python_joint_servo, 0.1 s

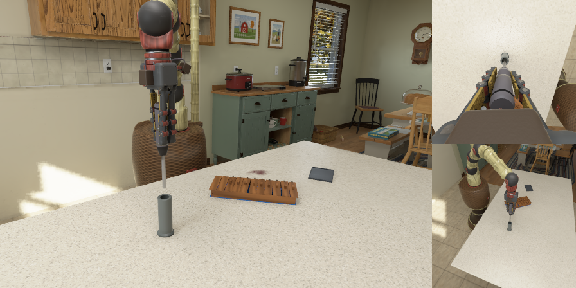R joints 35 38 11 53 2 77 51, 653 -429 286, 2 2 -100, -100 -7 -2, 32. Torso joints 154. Base. Camera 1313 -823 474, -72 63 -27, 66 76 2
arm.servo_j([0.614, 0.666, 0.194, 0.923, 0.028, 1.348, 0.884])
arm.gripper.move(0.032)
torso.move(0.154)
base.move(0.000, 0.000, 0.000)

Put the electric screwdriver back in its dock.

arm.gripper.move(0.000)
